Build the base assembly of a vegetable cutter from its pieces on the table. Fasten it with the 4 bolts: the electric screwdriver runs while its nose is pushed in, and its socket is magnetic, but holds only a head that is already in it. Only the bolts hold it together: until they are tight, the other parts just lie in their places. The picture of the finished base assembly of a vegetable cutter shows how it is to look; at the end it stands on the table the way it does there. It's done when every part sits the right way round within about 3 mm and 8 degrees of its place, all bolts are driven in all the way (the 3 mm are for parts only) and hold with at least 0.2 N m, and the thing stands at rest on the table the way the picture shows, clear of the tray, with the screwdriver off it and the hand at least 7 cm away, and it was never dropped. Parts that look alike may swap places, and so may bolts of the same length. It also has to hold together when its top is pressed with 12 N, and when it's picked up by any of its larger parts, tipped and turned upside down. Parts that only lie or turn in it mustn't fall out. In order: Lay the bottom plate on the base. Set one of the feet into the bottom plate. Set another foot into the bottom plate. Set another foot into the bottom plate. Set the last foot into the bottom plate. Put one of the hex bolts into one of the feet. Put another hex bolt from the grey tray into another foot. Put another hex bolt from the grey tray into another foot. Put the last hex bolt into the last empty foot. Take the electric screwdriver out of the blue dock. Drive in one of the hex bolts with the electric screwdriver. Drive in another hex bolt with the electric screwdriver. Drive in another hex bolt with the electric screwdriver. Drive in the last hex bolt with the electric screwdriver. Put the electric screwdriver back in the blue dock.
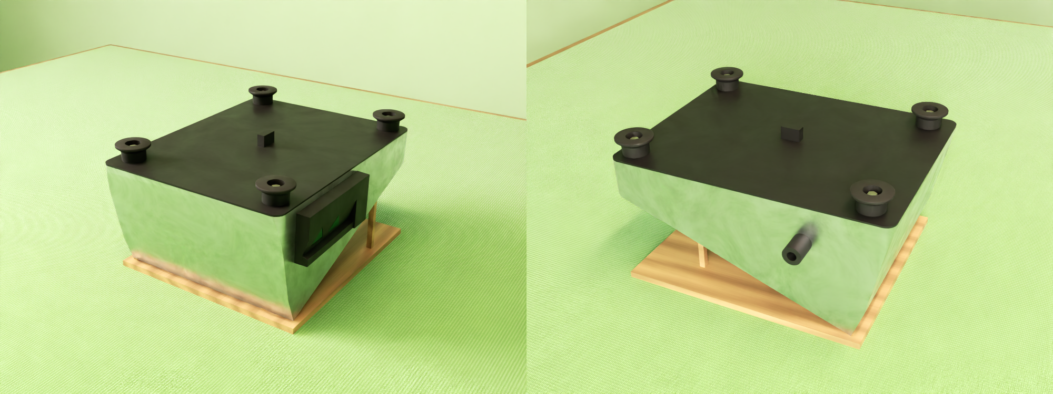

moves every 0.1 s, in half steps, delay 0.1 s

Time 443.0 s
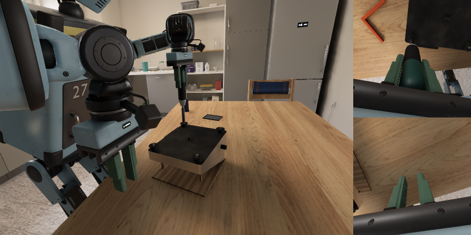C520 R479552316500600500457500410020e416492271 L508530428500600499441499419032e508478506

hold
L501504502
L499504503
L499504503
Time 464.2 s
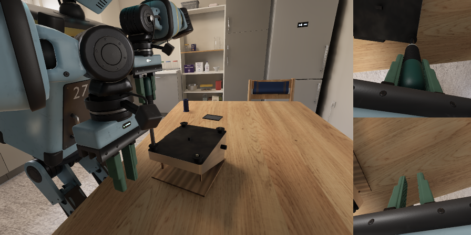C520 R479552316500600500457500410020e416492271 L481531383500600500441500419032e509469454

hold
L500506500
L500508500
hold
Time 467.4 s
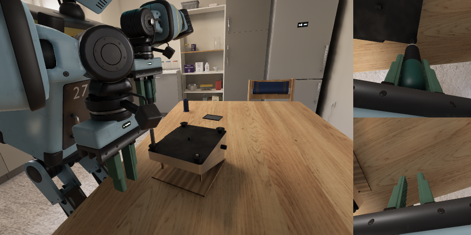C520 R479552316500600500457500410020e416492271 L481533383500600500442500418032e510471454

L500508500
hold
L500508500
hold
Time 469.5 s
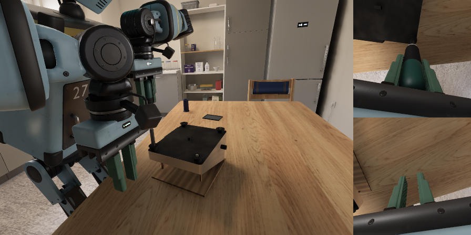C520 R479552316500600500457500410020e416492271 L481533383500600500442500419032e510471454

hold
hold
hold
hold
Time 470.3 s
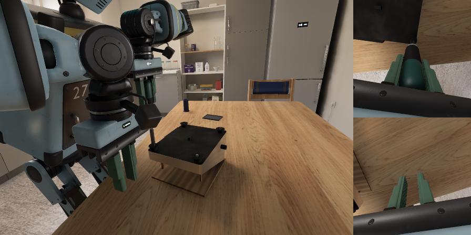C520 R479552316500600500457500410020e416492271 L481533383500600500442500419032e510471454

hold
hold
hold
hold
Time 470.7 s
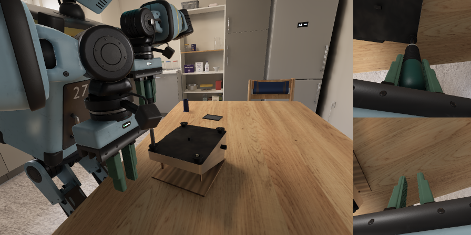C520 R479552316500600500457500410020e416492271 L481533383500600500442500419032e510471454

hold
hold
hold
hold
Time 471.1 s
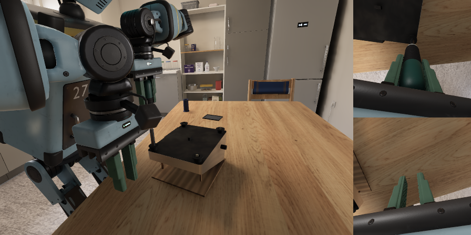C520 R479552316500600500457500410020e416492271 L481533383500600500442500419032e510471454

hold
hold
hold
hold
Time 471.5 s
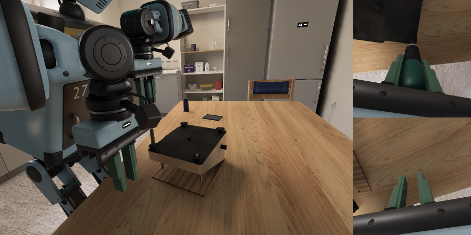C520 R479552316500600500457500410020e416492271 L481533383500600500441500419032e510471454

hold
hold
hold
hold
hold
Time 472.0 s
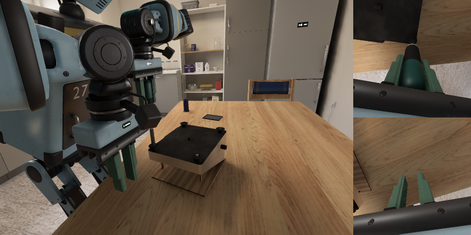C520 R479552316500600500457500410020e416492271 L481533383500600500441500419032e510471454

hold
hold
hold
hold
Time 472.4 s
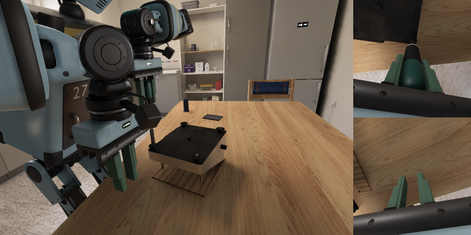C520 R479552316500600500457500410020e416492271 L481533383500600500441500419032e510471454

hold
hold
hold
hold
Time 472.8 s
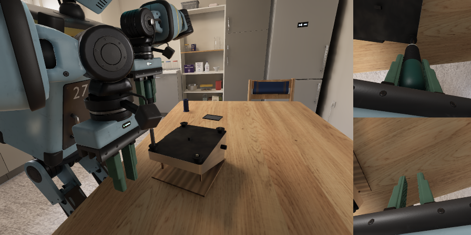C520 R479552316500600500457500410020e416492271 L481533383500600500441500419032e510471454

hold
hold
hold
hold
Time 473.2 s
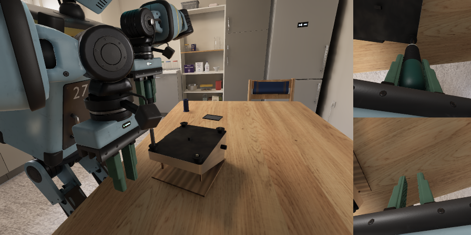C520 R479552316500600500457500410020e416492271 L481533383500600500441500419032e510471454

hold
hold
hold
hold
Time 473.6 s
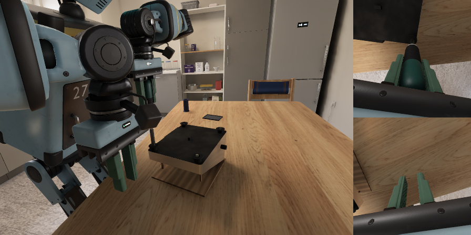C520 R479552316500600500457500410020e416492271 L481533383500600500441500419032e510471454

hold
hold
hold
hold
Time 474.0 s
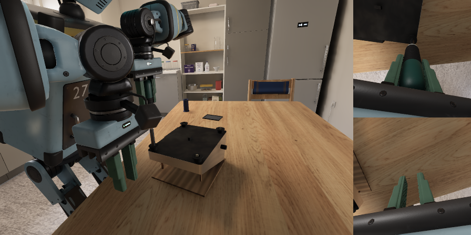C520 R479552316500600500457500410020e416492271 L481533383500600500441500419032e510471454

hold
hold
hold
hold
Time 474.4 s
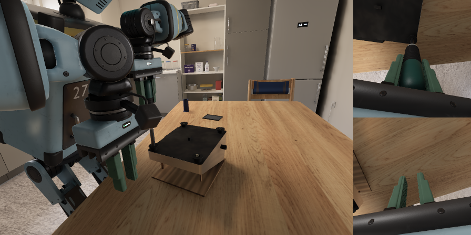C520 R479552316500600500457500410020e416492271 L481533383500600500441500419032e510471454

hold
hold
hold
L500506500
L500500500
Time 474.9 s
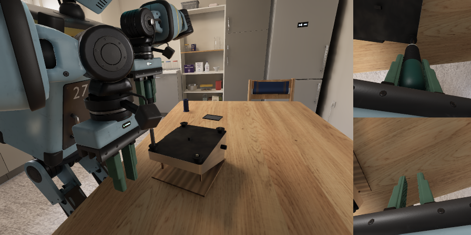C520 R479552316500600500457500410020e416492271 L481533383500600500441500419032e510471454

L501494502
L503486501
L502476499500498500500
L509462495502496499500
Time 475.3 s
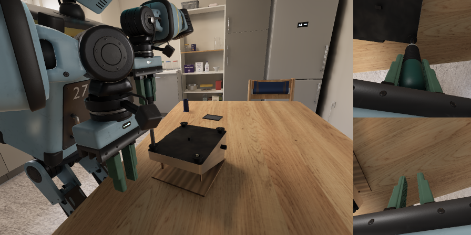C520 R479552316500600500457500410020e416492271 L481531383499600500441499419032e510470454

L521458488502492499500
L537460479500488500500
L553464469499482498500
L567470462499476498500
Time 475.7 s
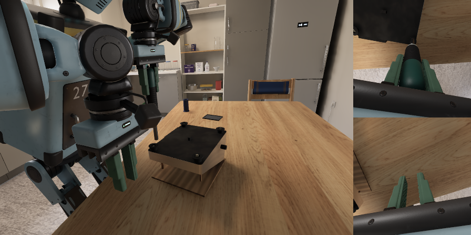C520 R479552316500600500457500410020e416492271 L487522379500600500448500415032e508467453

L577480454500474500500e491498474
L583492452500474500500
L583502452499474498500
L575510455499474498500
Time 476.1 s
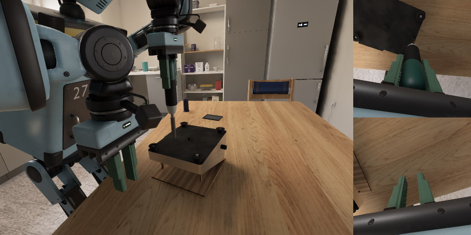C520 R479552316500600500457500410020e416492271 L504519370500600501465500406032e506468445

L565514461500478500500
L549516470497484499500e489512468
L531516481497488499500
L518510490499492498500
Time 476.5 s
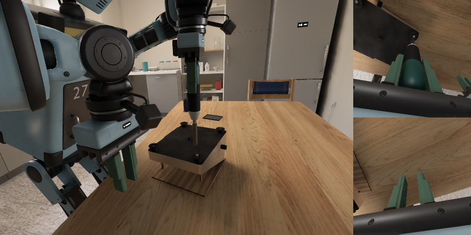C520 R479551316500600500457500410020e416491271 L516522362500600500479500402032e504471438

hold
hold
L500496500
hold
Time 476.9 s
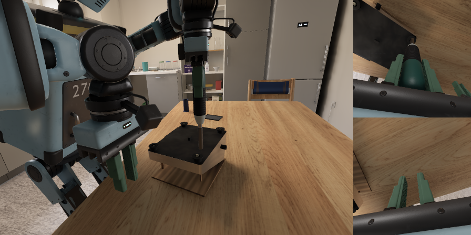C520 R479552316500600500457500410020e416491271 L518523361500600500482500402032e504472437

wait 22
L498500501
L496504501
L494506502
L494506502
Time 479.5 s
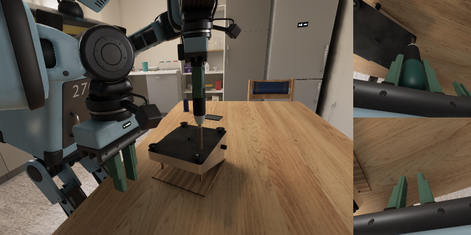C520 R479552316500600500457500410020e416491271 L517524362500600500481500402032e504472438

L492508501
L492508501
L494508500
L494506502
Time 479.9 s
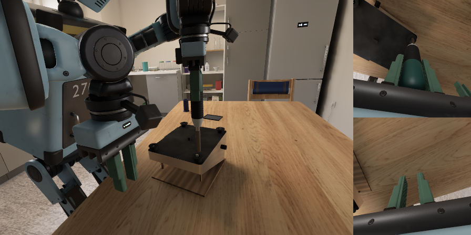C520 R479552316500600500457500410020e416491271 L516526362500600500482500402032e504473438

L496506501
L498504501
L500504500
L500502500
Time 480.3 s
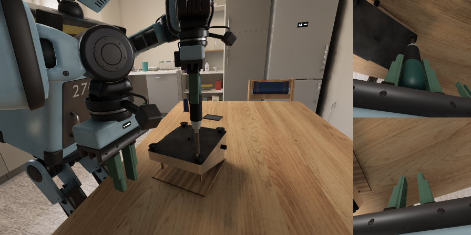C520 R479552316500600500457500410020e416491271 L515528362500600500481500402032e505474438

L500500500
L498500501
hold
L500500500
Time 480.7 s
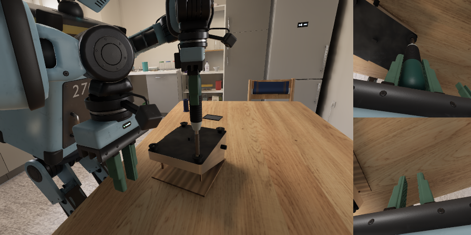C520 R479552316500600500457500410020e416491271 L515529362500600500481500402032e505474438

L500500500
L500502500
hold
L500502500
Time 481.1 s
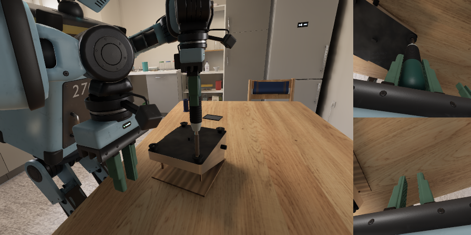C520 R479552316500600500457500410020e416491271 L515529362500600500481500402032e505474438

L500502500500500500500
hold
L500504500
hold
L500506500
hold
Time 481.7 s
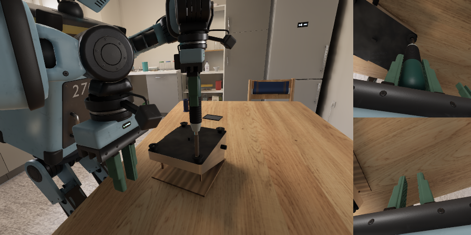C520 R479552316500600500457500410020e416491271 L515529362500600500481500402032e505475438

L500506500
L500506500
L499506498
L499504498
L499504498
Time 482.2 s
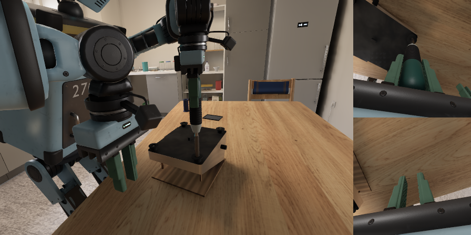C520 R479552316500600500457500410020e416491271 L515530362500600500482500402032e505475438

hold
L500506500
hold
L501506502
hold
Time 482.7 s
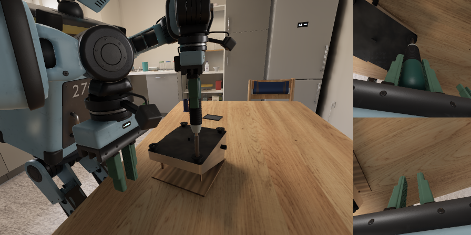C520 R479552316500600500457500410020e416491271 L515530362500600500482500402032e505475438

hold
L498506501
hold
L497508499
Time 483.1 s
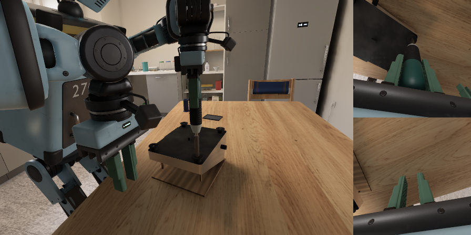C520 R479552316500600500457500410020e416491271 L515530362500600500482500402032e505475439

hold
L499508498
hold
hold
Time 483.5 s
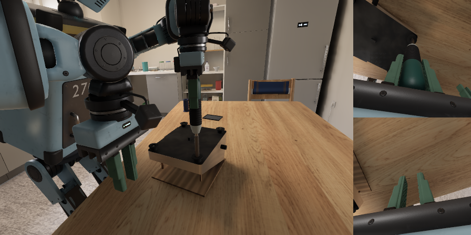C520 R479552316500600500457500410020e416491271 L515531362500600500482500402032e505475438

hold
L500508500
L500508500
hold
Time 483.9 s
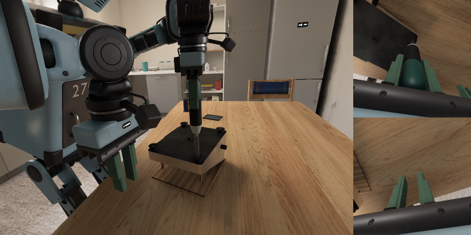C520 R479552316500600500457500410020e416491271 L515531362500600500482500402032e505476438

hold
hold
L500508500
hold
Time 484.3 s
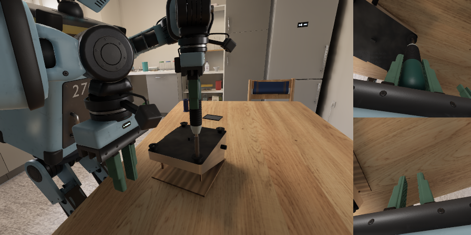C520 R479552316500600500457500410020e416491271 L515531362500600500482500402032e505476438

hold
L499508498
hold
L500508500
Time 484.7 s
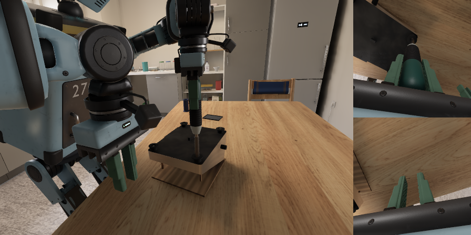C520 R479552316500600500457500410020e416491271 L515531362500600500482500402032e505476438

L500508500
hold
L500508500
L500510500
